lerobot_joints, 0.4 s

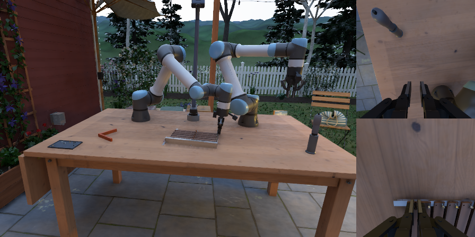R joints 54 36 89 120 93 151, 342 179 41, -1 -9 -100, 99 -12 0, 6. L joints -54 -28 119 91 90 -61, 338 573 290, -1 0 -100, -13 -99 0, 18. Camera 1563 51 470, -95 -11 -28, -12 99 1
{"right_j1.pos": 54.2, "right_j2.pos": 35.5, "right_j3.pos": 88.9, "right_j4.pos": 120.0, "right_j5.pos": 92.8, "right_j6.pos": 151.3, "right_grip.pos": 7, "left_j1.pos": -53.7, "left_j2.pos": -28.4, "left_j3.pos": 119.2, "left_j4.pos": 90.9, "left_j5.pos": 90.1, "left_j6.pos": -61.2, "left_grip.pos": 21}

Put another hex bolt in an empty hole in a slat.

{"right_j1.pos": 54.2, "right_j2.pos": 35.8, "right_j3.pos": 88.9, "right_j4.pos": 120.5, "right_j5.pos": 92.8, "right_j6.pos": 151.4, "right_grip.pos": 0, "left_j1.pos": -53.7, "left_j2.pos": -28.4, "left_j3.pos": 119.3, "left_j4.pos": 90.9, "left_j5.pos": 90.1, "left_j6.pos": -61.2, "left_grip.pos": 21}
